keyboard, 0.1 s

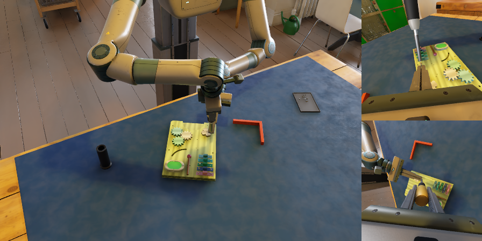R 110 731 795, 9 93 35, 6 35 -94, 34. L 126 900 873, -17 57 -81, -98 0 21, 2. Base. Camera 1736, 0 69 72, 100 0 0

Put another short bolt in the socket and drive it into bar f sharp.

R> x34 L> r2 s2 x2
